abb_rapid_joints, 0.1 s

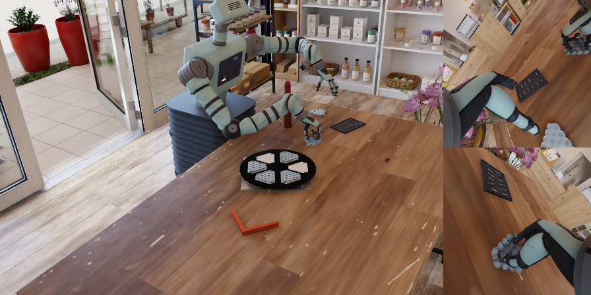R joints 51 11 -36 89 44 -93 56, 556 24 19, 1 0 -100, 91 41 1, 18, tips 13 17 104, 13 59 105, 5 36 62. L joints 47 75 -30 124 82 -87 73, 503 260 147, 0 0 -100, -99 17 0, 81, tips 13 11 103, 18 -89 104, 3 -89 105. Torso joints 184. Base. Camera 1378 -1670 1007, -55 68 -48, 80 60 -7
T_ROB_R: MoveAbsJ [51.2,11.2,-35.7,89.4,44.3,-93.4,56.1], vmax, fine, tool0;
T_ROB_R: g_MoveTo 18.4;
T_ROB_R: Set_thumb [12.7,16.7,104.3];
T_ROB_R: Set_index [13.4,59.1,105.0];
T_ROB_R: Set_middle [5.1,36.1,62.0];
T_ROB_L: MoveAbsJ [46.9,74.7,-29.8,124.3,82.3,-86.8,72.6], vmax, fine, tool0;
T_ROB_L: g_MoveTo 80.6;
T_ROB_L: Set_thumb [12.7,11.1,103.0];
T_ROB_L: Set_index [17.7,-89.0,104.2];
T_ROB_L: Set_middle [3.2,-89.4,105.2];
Set_torso [184.0];
Set_base [0.0,0.0,0.0];

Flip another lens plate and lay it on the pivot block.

T_ROB_R: MoveAbsJ [52.1,11.9,-36.3,90.0,45.7,-94.3,57.3], vmax, fine, tool0;
T_ROB_R: g_MoveTo 21.0;
T_ROB_R: Set_thumb [12.7,14.7,104.3];
T_ROB_R: Set_index [13.4,63.2,105.0];
T_ROB_R: Set_middle [5.0,36.3,61.5];
T_ROB_L: Set_thumb [12.7,10.4,103.1];
T_ROB_L: Set_middle [3.3,-89.2,105.1];
Set_base [0.1,0.1,0.0];
